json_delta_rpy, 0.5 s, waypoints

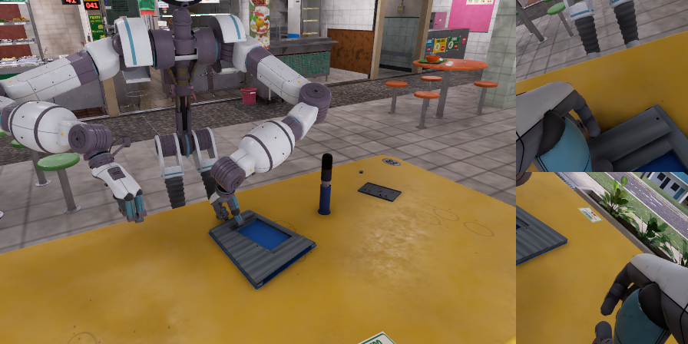R 602 -333 930, 0 0 -100, 94 34 0, 2, tips 24 42 133, 27 75 135, 9 54 93. L 518 -11 774, 14 20 -97, 93 31 20, 22, tips 24 -29 134, 25 -87 135, 9 -56 79. Base. Camera 1529 -368 1458, -83 38 -42, 43 90 -3

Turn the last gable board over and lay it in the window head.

{"right": {"position": {"x": -0.1, "y": 0.0, "z": 0.0}, "thumb": {"thumb_x": 0.0, "thumb_y": 0.8, "thumb_z": 0.1}, "index": {"index_x": -0.3, "index_y": -0.8, "index_z": 0.0}, "middle": {"middle_x": 0.0, "middle_y": 0.0, "middle_z": 0.1}}, "left": {"position": {"x": 0.3, "y": -0.4, "z": 2.0}, "rotation": {"roll": -1.0, "pitch": 2.0, "yaw": 0.0}, "grip": 0.24, "thumb": {"thumb_x": -0.1, "thumb_y": 4.0, "thumb_z": -1.0}, "index": {"index_x": -1.0, "index_y": -5.4, "index_z": -0.1}, "middle": {"middle_x": 0.0, "middle_y": 1.0, "middle_z": 12.9}}, "base": {"forward": -0.1, "left": -0.1, "turn_left": 0.0}}
